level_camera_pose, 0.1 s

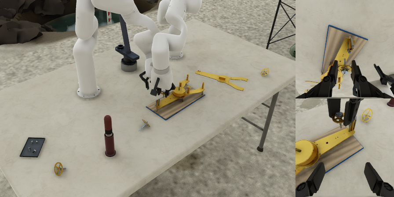R 62 951 1369, 14 68 -72, -98 0 -19, 89. L 89 900 1253, 10 98 19, -89 0 45, 33. Camera 1020, 1 60 80, 100 -2 0
R516738592514568428402500481089 L522725563510598519411500545033

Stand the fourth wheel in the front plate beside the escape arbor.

L522729563510598519411500545000
